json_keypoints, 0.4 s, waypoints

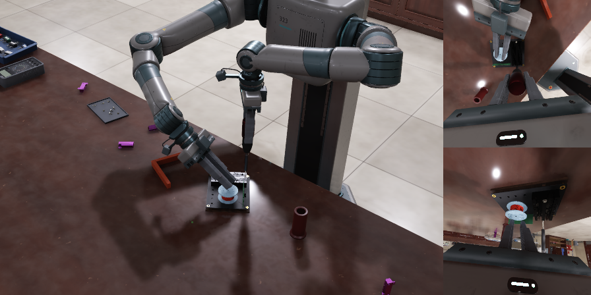R 615 108 71, -20 74 -64, -96 -26 0, 18. L 532 108 200, 0 0 -100, -73 -69 0, 37. Base. Camera 1709 943 1217, -63 -50 -60, -63 77 2
{"right": {"points": [639.6, 19.7, 148.4, 633.5, 113.2, 71.1, 597.2, 103.3, 71.1]}, "left": {"points": [532.3, 107.8, 320.1, 511.3, 87.9, 200.1, 553.1, 127.2, 200.1]}, "base": [0.0, 0.0, 0.000]}

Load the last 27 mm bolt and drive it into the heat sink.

{"right": {"points": [639.4, 19.2, 141.2, 633.3, 112.7, 63.9, 597.0, 102.7, 63.9]}, "left": {"points": [532.1, 107.4, 318.2, 514.8, 91.0, 198.2, 549.4, 123.5, 198.1]}, "base": [0.0, -0.1, 0.000]}
